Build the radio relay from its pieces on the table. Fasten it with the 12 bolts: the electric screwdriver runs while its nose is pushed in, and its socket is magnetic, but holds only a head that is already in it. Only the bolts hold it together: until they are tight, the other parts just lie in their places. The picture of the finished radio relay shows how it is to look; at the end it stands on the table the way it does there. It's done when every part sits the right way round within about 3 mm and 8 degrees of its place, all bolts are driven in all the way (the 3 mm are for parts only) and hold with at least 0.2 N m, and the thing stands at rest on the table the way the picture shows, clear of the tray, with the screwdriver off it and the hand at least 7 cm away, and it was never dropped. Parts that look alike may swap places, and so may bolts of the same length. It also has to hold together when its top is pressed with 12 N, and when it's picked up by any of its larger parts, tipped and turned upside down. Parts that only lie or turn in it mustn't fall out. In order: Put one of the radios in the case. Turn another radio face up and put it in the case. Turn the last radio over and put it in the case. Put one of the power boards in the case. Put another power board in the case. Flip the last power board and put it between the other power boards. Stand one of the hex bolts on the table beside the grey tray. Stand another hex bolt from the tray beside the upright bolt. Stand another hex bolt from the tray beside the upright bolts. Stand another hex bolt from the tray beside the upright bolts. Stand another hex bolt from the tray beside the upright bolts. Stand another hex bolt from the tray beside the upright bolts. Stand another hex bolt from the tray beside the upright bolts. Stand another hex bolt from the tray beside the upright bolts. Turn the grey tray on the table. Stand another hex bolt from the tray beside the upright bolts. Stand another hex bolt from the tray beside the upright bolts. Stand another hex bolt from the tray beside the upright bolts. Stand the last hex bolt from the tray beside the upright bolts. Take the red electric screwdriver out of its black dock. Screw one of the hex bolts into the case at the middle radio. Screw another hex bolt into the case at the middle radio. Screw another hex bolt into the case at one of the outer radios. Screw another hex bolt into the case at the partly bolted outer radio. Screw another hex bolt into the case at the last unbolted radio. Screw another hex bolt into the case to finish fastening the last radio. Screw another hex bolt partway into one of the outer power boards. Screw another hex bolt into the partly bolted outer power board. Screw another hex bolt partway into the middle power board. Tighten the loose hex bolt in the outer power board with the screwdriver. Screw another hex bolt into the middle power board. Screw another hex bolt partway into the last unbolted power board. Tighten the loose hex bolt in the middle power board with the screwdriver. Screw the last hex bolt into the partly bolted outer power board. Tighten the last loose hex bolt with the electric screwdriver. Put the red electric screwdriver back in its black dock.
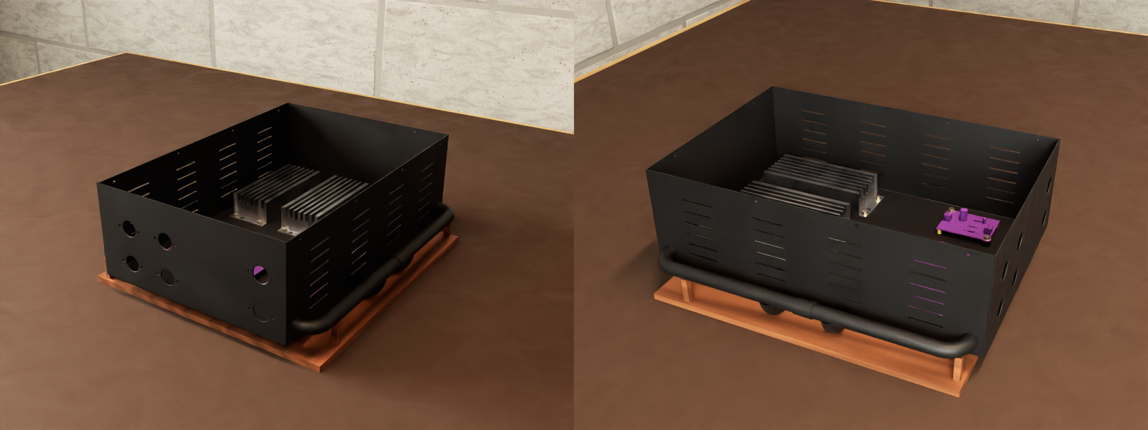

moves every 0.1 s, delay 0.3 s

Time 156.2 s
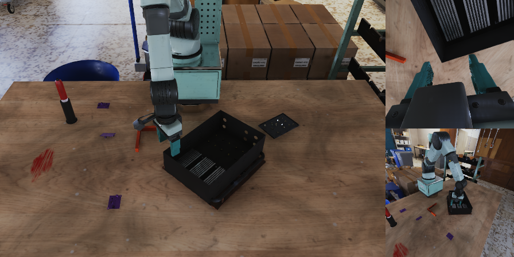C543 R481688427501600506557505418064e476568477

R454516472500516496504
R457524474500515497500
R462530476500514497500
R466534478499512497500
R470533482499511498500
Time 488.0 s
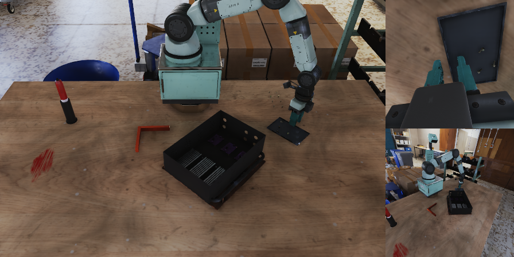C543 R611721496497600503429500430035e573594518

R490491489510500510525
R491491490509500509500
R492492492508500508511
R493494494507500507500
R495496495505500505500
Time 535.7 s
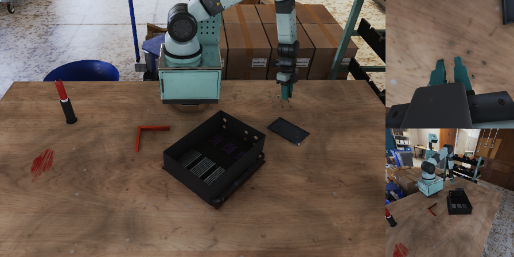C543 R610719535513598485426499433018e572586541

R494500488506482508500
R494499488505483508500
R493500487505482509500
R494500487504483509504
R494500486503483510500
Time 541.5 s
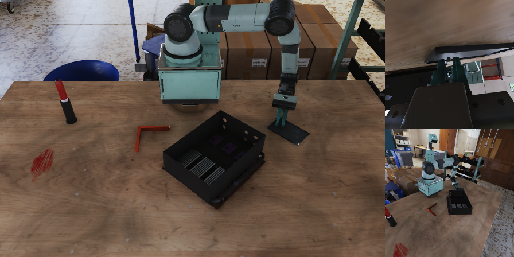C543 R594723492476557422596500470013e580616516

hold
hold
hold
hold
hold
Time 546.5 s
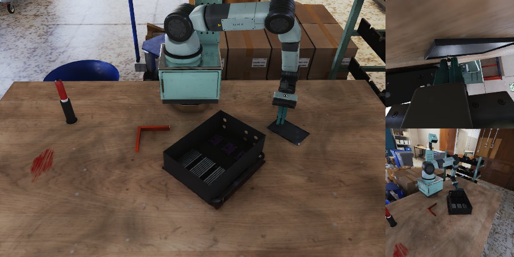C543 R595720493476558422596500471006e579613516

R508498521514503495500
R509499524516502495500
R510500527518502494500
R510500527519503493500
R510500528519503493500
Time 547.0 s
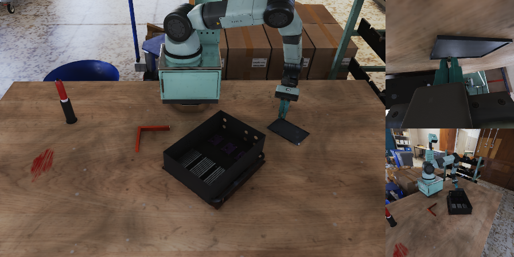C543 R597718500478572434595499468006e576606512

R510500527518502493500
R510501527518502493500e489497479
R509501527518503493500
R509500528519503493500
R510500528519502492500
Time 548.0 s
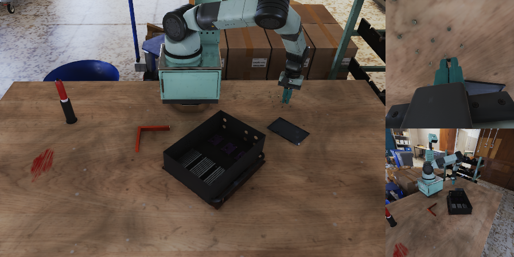C543 R607718528497600493592500460006e566601495

R507503520513501494500
R506504517511501495500
R504505511508501496500e497514491
R503507509506501497500
R502510506
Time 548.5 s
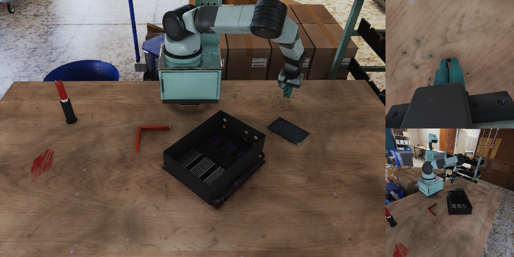C543 R612718540509598519590500456006e562606487

R501512504
R500509502
hold
hold
hold
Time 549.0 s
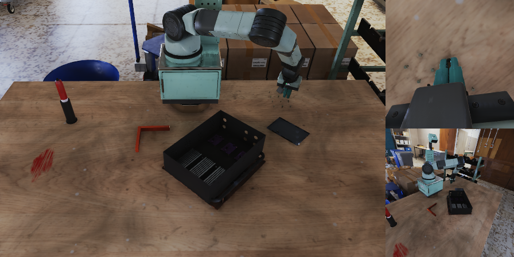C543 R613723545515595529589500455006e563612485

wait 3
R500501500
R500502500
R500503500
R500503500
R500503500
R500503500
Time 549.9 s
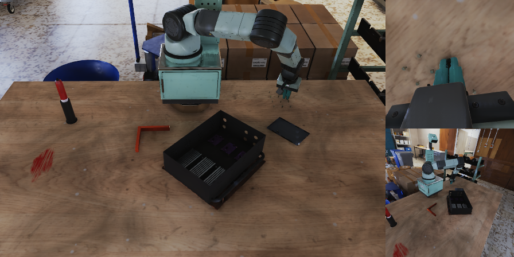C543 R613724545515595529589500455006e563613486

R501503500
hold
R500500500
hold
hold
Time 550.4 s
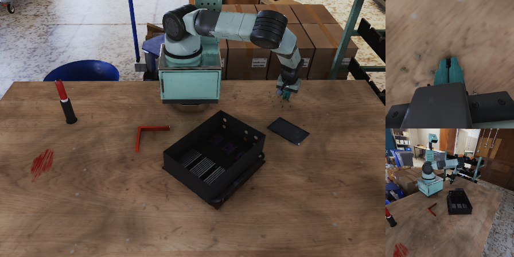C543 R613725545514595529589500455006e564613486

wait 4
R501500500500500500508
hold
R500500500
hold
hold
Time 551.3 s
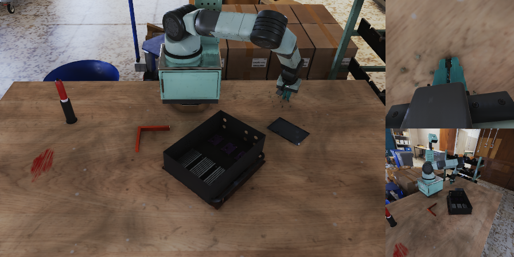C543 R613725545515595529589500455014e564613486

hold
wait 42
R500498500
R501492500
R500487498
R498487494500501500500
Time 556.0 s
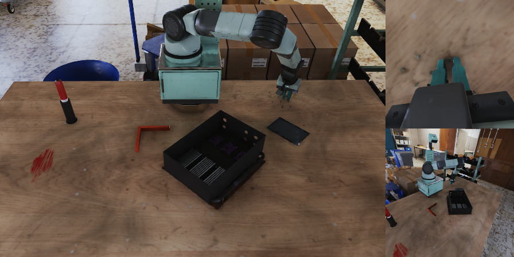C543 R613725545515595529589500455014e564613486

R495490488499502501503
R492493482498503501500
R490495475496503502496
R487498468495504503500
R484499460495506503500
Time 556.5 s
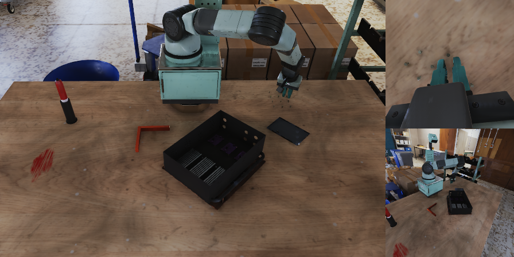C543 R613720543515595528589500454014e561609484

R481499453494507504496e479489484
R478499448493507504500
R477498447493507505500
R477498447494508505500
R478498445494508505500
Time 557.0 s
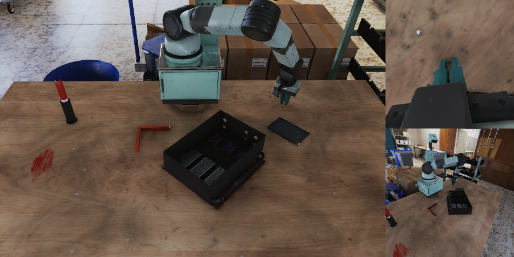C543 R605719525512597519584500446008e554603479

R480499448494507505497
R483500454494506505500
R486502462495506504500e487501490
R488503469496505503500
R491505476497504503500
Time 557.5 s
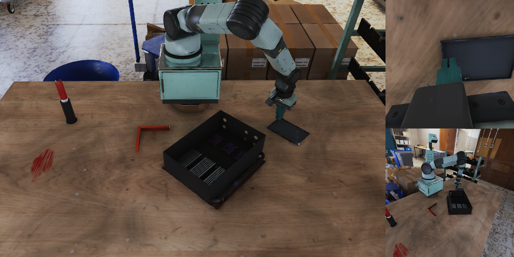C543 R594718498506600507577500436000e542597472

R494507484
R495509490499501501500
R498512494
R500513498
R500509500
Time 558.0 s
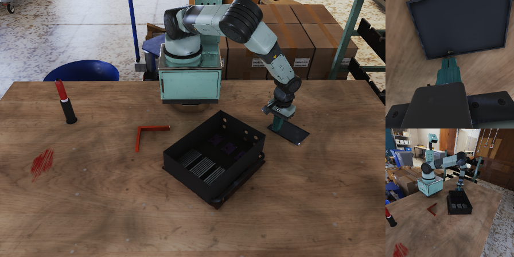C543 R588720483501600501571500430000e538599468

R500503500
hold
hold
hold
hold
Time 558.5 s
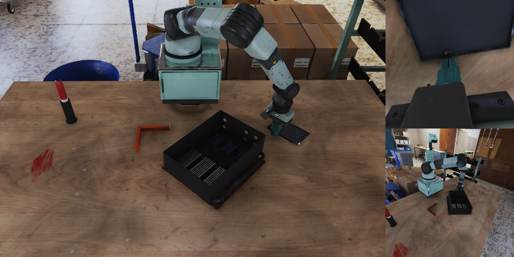C543 R588725482500600500571500430000e539602468

R501500501
R503500502
R504500503
R503500504
R503500504
R503500503
R503500502
R503500503
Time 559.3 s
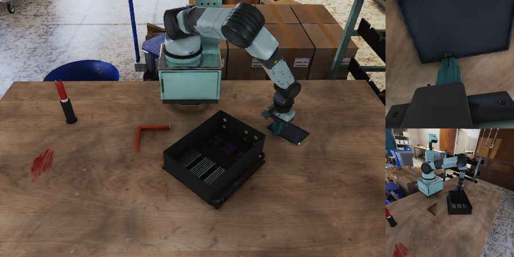C543 R589724483500600500571500430000e540602468

R503499504
R503500504
R503500503
R503500503
hold
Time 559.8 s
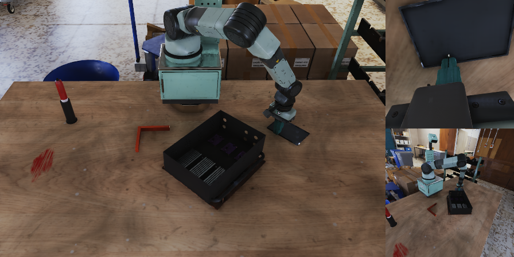C543 R591724485500600500571500430000e541602469

hold
hold
hold
hold
hold
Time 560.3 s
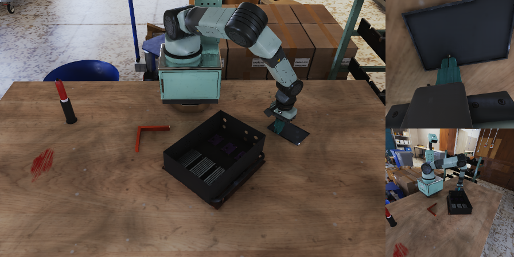C543 R592724486500600500571500430000e542602470

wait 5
R500498500500501500500
R501491501
R502487501499503501507
R502489500499505501500
R501494500499507502509
R502495500499510502500
R503496501498512502508
R504496501498515503500
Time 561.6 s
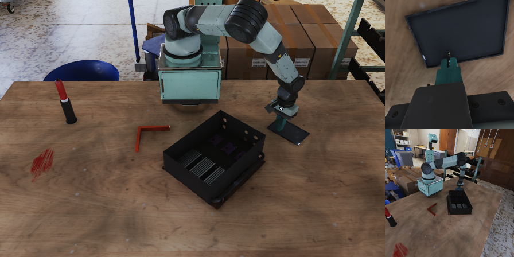C543 R592720486500600500568500427005e542599471

R504497501498516504508
R505497501498518504500
R504498501498518504508
R505498501498518504500
R505498501498519504508
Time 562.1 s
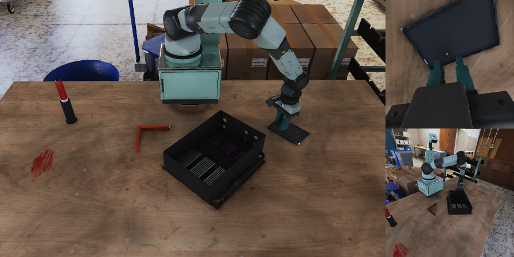C543 R594718486494600497550500413025e546598474

R506498501499519504500e507506503
R505498501499519505507
R504498501500518505500
R505497502500518504508
R505497501500518504500
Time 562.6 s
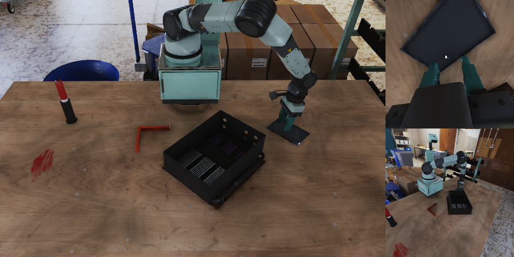C543 R596717487486599497519500402041e550599478

R506497502500518505508
R505498501501518505500
R505498501501519504508
R504498501501519504500
R505498502502519504508
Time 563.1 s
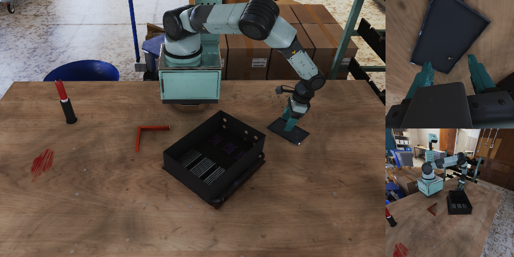C543 R599716487478598503487500401064e553602479

R505498501502518504500
R505498501502518504507
R505497501502517504500e500509496
R504498501502515503505
R503498501502513503500
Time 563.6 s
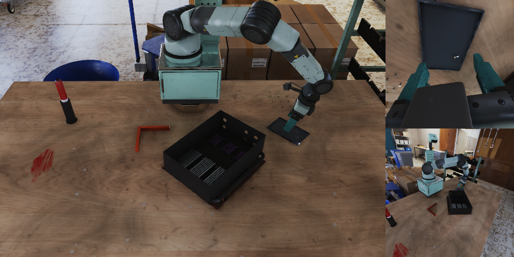C543 R601715488474596514455500411080e555605479

R503498501502511502500
R502499501502509501500
R502499500501506501500
hold
R500500500500501500500
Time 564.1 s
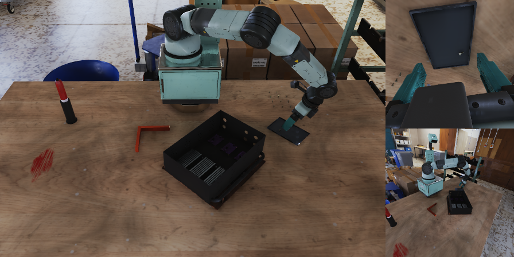C543 R603714489473593524433500425092e555608478

hold
hold
hold
hold
hold
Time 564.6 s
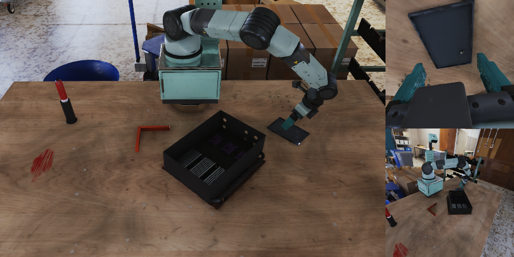C543 R604713489474593526429500429092e555609477

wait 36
R500497500
R500490500500499500500
R499485500501498501500
R499487500501496501500
R498493500501494502500
R497498500502491502500
R496500500502489503493
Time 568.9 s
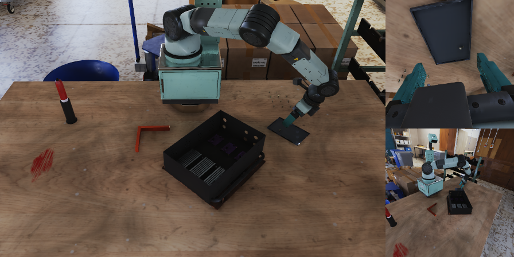C543 R603709489473593526431500428092e554606478

R496501499503487504500
R497501499503485504500
R496503499503483505495
R495504500502482505500
R495504499502482505496
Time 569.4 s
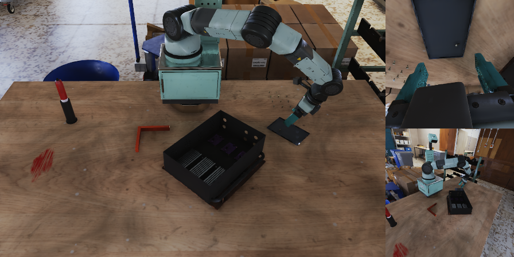C543 R602708488464590524445500417085e556608479

R496503499502481506493
R496504499502482506495
R496504500501482506493
R496504499500482506500
R497503500500482506495e509509510
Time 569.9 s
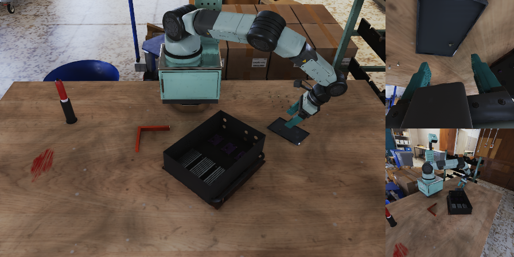C543 R600710488449585514474500403071e561613483

R496503500500481506500
R496504499500482506495
R496504500499482506500
R496504499499482506496
R497504500498481506500
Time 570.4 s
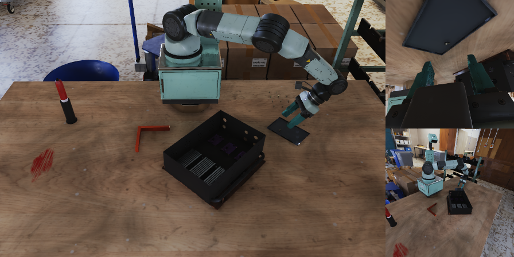C543 R598712488439579496507500400056e566618488

R497504500498482505495
R498504500498482505500
R498504499497482505495
R498504500497481505500
R497503500497482505495
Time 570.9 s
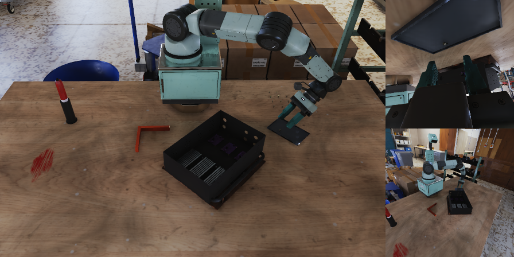C543 R596714487436573474538500407047e571619495

R497503500496482505500
R497504501496482505496
R497505500496482504500e505500510
R498504500497485503497
R498503501497487503500
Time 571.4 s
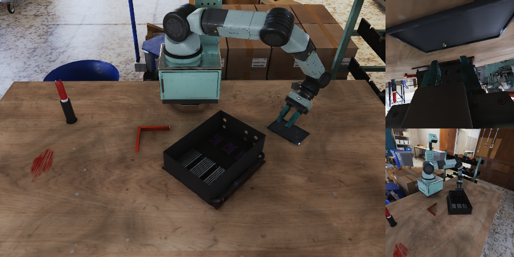C543 R595716487442565450565500424033e574618501

R498502501497489502500
R498502501497491502500
R499501500498494501500
hold
R500500500500499500503
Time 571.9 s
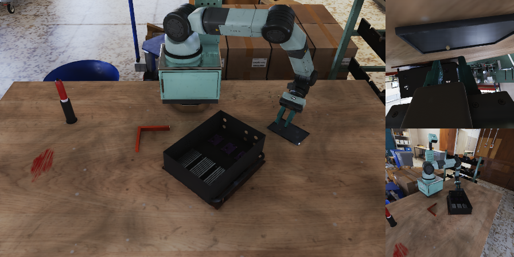C543 R593718488453559434582500442030e576618506

hold
R500500500500500500496
hold
hold
hold
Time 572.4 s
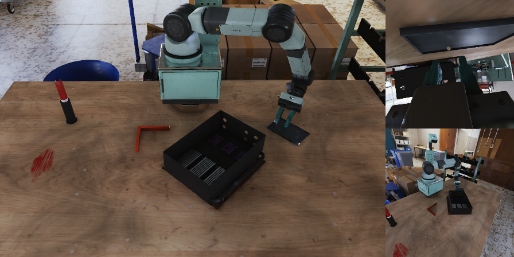C543 R593718488456557431584500446033e577618508

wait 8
R500500500500500500493
R501501499
R501503498500501500500
R501505498500501500493
R501506499
R501506500500500500497
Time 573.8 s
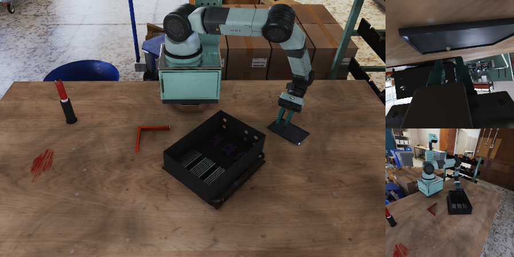C543 R594718488456557431584500446021e577618508

R500505500
R500505499
R500504499
R500504500
R500503500
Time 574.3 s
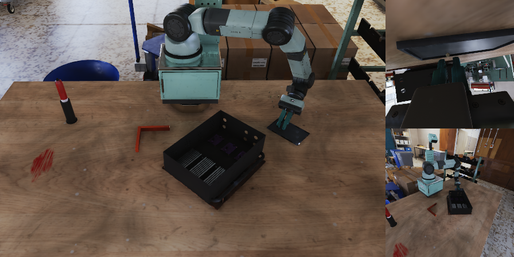C543 R594721487455557432584500445012e577620508

R500503500
R500503500
R501503500
R501502500
R500500500
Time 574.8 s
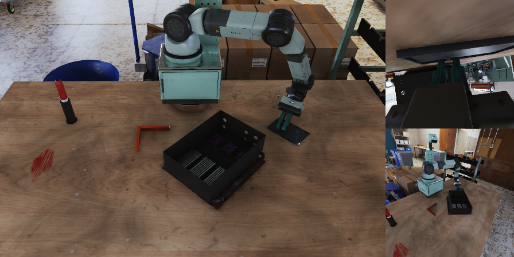C543 R594723487455557432584500445012e578622508

hold
R499500500
hold
hold
hold
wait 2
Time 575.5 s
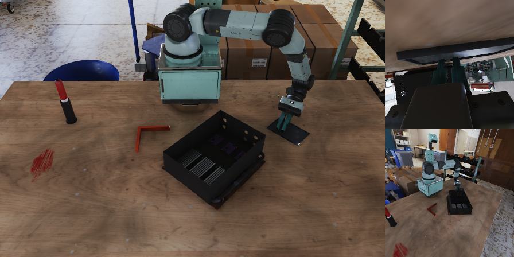C543 R594723487455557432584500445012e578622508

hold
R501500501
hold
R500500501
hold
hold
hold
Re502498505
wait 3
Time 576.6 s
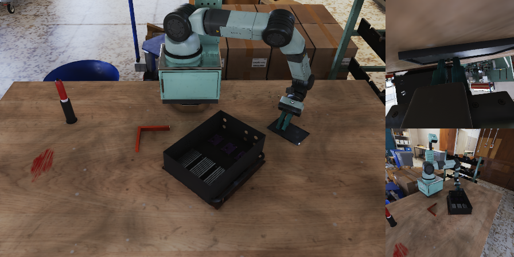C543 R594723487455557432584500445012e578622508

hold
R499500500
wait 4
Re501498504
hold
R500500500500500500495
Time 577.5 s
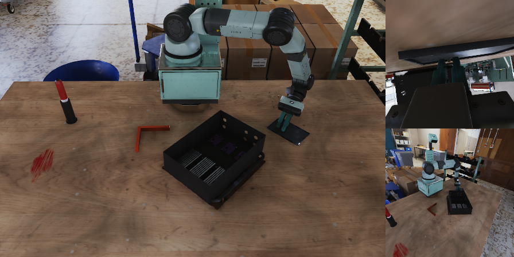C543 R594723487455557432584500445012e578622509

hold
hold
hold
R500500500500500500497
hold
